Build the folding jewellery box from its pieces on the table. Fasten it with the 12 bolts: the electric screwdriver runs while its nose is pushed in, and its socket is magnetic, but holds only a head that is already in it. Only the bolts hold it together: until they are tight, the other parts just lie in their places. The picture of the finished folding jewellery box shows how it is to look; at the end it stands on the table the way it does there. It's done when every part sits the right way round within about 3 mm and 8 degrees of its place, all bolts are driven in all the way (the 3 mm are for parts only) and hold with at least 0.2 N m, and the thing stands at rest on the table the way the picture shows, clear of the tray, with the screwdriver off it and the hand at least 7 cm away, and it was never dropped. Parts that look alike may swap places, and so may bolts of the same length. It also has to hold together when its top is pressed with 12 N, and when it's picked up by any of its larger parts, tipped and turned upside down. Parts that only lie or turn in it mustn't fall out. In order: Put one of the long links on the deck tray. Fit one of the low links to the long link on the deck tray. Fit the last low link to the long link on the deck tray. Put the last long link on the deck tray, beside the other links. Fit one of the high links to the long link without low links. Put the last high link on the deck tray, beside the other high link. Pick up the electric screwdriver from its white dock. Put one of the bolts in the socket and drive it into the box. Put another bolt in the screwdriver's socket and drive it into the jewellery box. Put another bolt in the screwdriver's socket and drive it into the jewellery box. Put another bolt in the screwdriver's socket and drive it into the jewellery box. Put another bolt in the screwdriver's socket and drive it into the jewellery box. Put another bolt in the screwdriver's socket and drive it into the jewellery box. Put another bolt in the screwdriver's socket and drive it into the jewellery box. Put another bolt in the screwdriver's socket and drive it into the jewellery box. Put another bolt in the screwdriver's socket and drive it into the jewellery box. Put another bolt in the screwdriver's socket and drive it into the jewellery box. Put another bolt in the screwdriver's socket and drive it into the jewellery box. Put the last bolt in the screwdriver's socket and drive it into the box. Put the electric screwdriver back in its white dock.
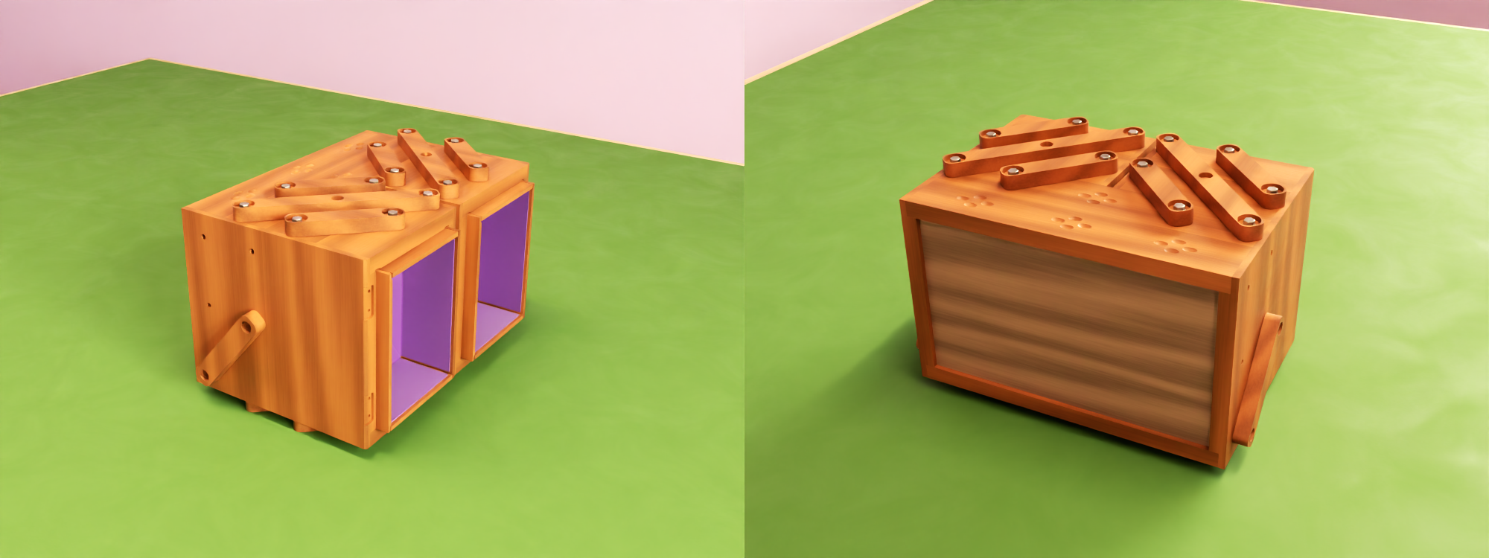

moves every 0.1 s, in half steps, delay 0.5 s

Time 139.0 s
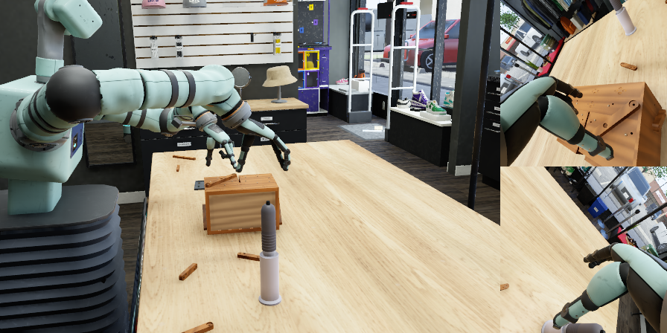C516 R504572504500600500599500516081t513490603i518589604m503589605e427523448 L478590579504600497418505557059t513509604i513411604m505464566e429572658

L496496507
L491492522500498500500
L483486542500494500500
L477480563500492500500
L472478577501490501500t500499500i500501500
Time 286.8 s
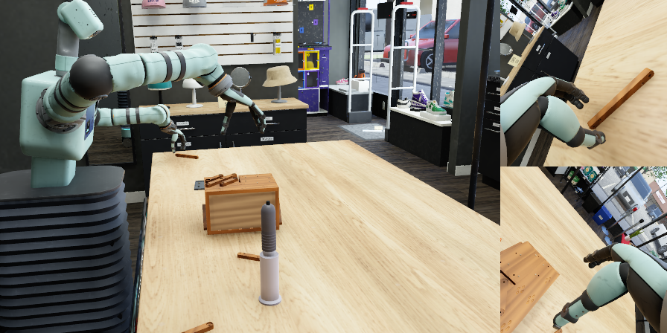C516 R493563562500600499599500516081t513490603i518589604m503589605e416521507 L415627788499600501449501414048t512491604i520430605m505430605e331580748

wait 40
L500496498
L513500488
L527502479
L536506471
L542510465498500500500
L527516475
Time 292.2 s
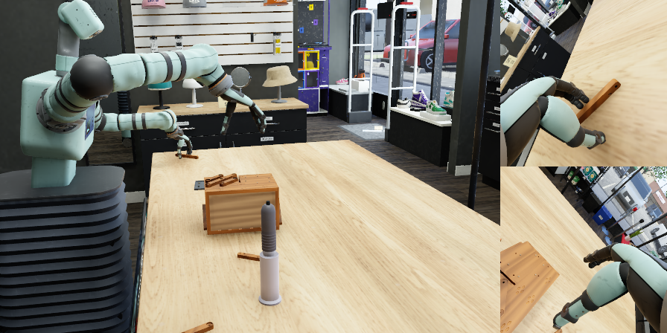C516 R493563562500600499599500516081t513490603i518589604m503589605e416521507 L424632780499600501449500414048t512491604i520430605m505430605e338586747

L493492493
L504492509
L514492523
L516500530
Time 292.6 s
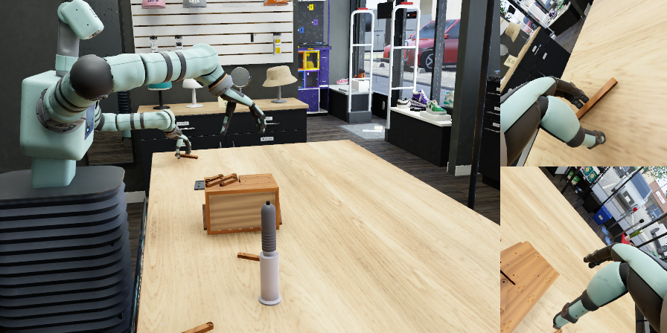C516 R493563562500600499599500516081t513490603i518589604m503589605e416521507 L423631778499600501449500414048t512491604i520430605m505430605e336585747

L515508529
L509512518
L504510509
L503502507
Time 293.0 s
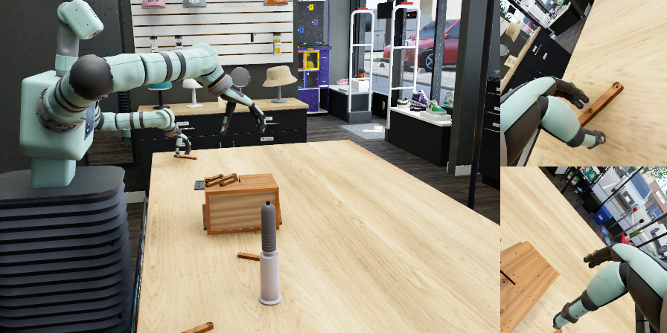C516 R493563562500600499599500516081t513490603i518589604m503589605e416521507 L424630779499600500449500414048t512491604i520430605m505430605e338585748

L505496507
L505492507
L503490507
L502490509
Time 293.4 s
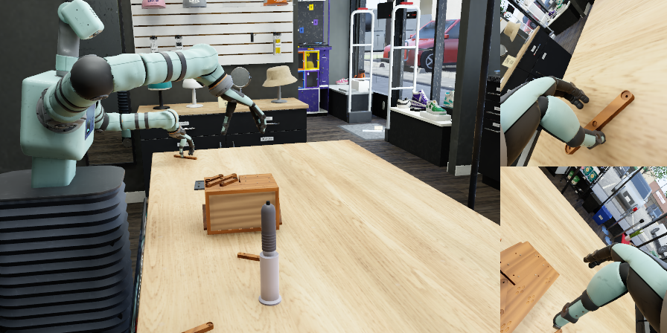C516 R493563562500600499599500516081t513490603i518589604m503589605e416521507 L426633784499600500449500414048t512491604i520430605m505430605e341586748

L504490509
L504490509
L504490509
L504490509
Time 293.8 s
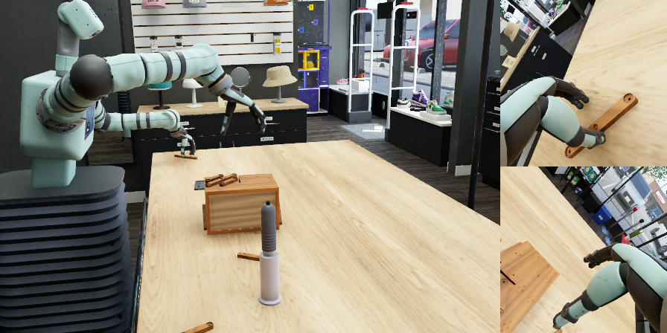C516 R493563562500600499599500516081t513490603i518589604m503589605e416521507 L428632786499600500449500414048t512491604i520430605m505431605e342586748

L504490509
L501486504
L498482502
L482482500
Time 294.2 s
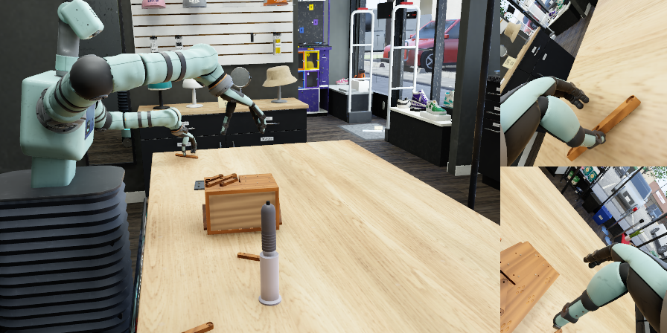C516 R493563562500600499599500516081t513490603i518589604m503589605e416521507 L429631788499600500449500414048t512491604i520430605m505431605e344584749

L463486501
L451492500
L449494500
L455496499
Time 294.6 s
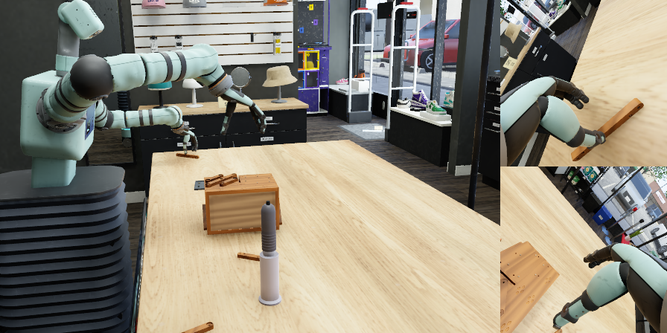C516 R493563562500600499599500516081t513490603i518589604m503589605e416521507 L430629790499600500449500414048t512491604i520430605m505431605e345583750

L467498500
L484498501
hold
hold
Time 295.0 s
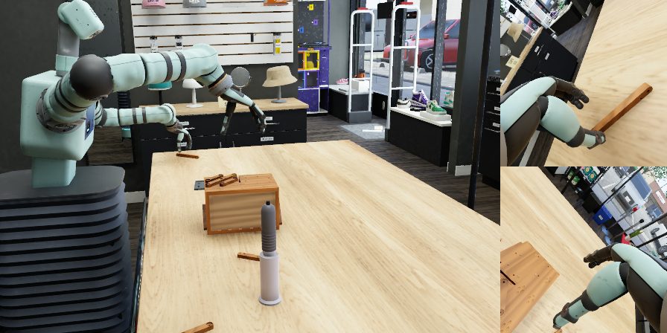C516 R493563562500600499599500516081t513490603i518589604m503589605e416521507 L420627790499600501449500414048t512491604i520430605m505430605e336581750

hold
hold
hold
hold
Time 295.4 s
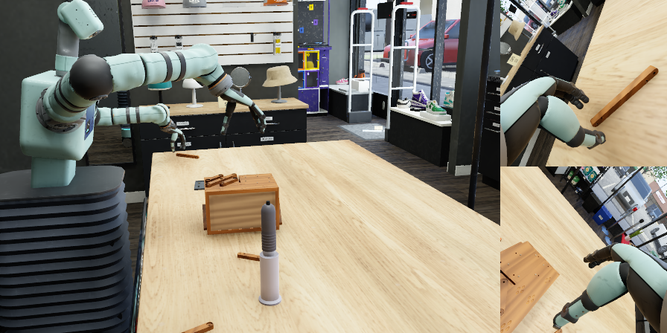C516 R493563562500600499599500516081t513490603i518589604m503589605e416521507 L416627790499600500449500414048t512491604i520430605m505430605e332580749

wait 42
L499498496
L511500486
L526502475500502500500
L538506465
L540510463
L526516475502502500500
L509520485
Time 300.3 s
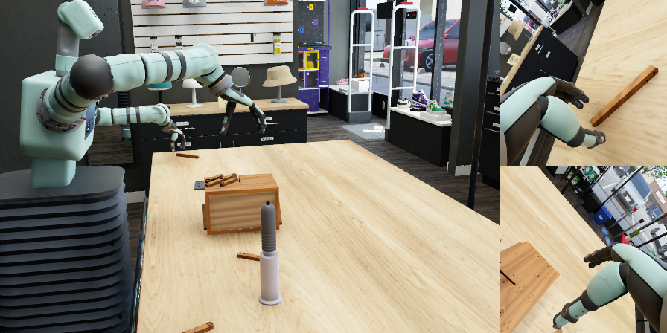C516 R493563562500600499599500516081t513490603i518589604m503589605e416521507 L416627789499600501449500414048t512491604i520430605m505430605e333581749

L498512489
L492502490
L490496490
L492494490
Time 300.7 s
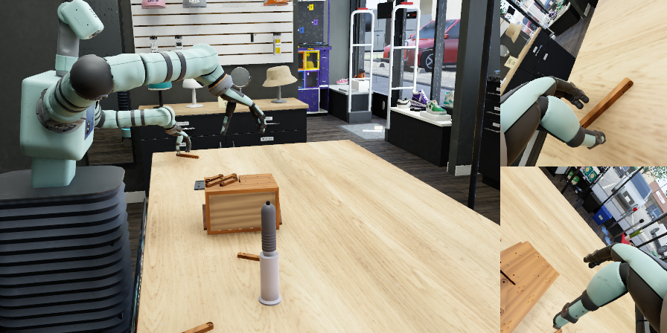C516 R493563562500600499599500516081t513490603i518589604m503589605e416521507 L425630783499600501448500414048t512491604i520430605m505430605e339584748

L494492491
L494490491
L492490490
L493492493
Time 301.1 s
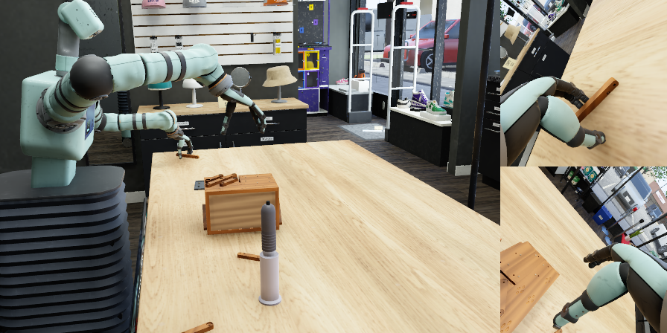C516 R493563562500600499599500516081t513490603i518589604m503589605e416521507 L424632780499600501448501415048t512491604i520430605m505430605e338586747

L505494507
L513494525
L516498532
L516506530
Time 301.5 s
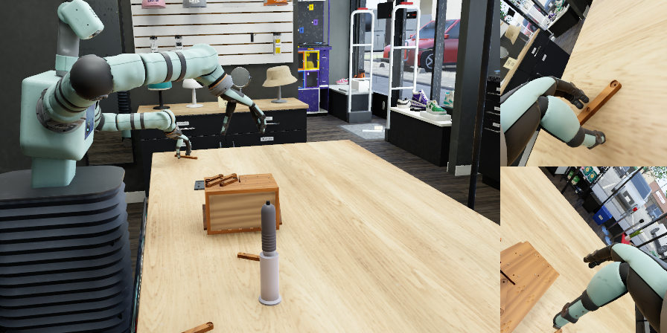C516 R493563562500600499599500516081t513490603i518589604m503589605e416521507 L423631778499600501448501415048t512491604i520430605m505430605e336585747

L511510518
L504510509
L503504507
L502496509
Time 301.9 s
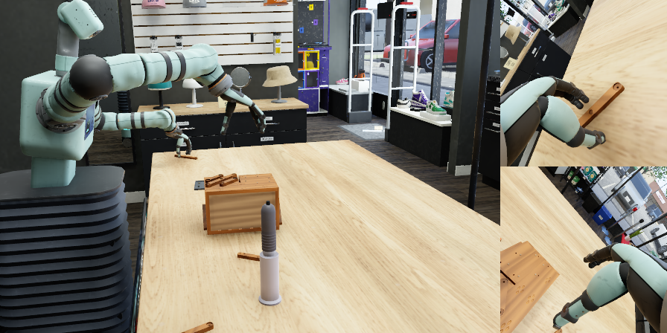C516 R493563562500600499599500516081t513490603i518589604m503589605e416521507 L424631780499600501448500415048t512491604i520430605m505430605e338585748

L502494509
L503490507
L505488505
L505488507
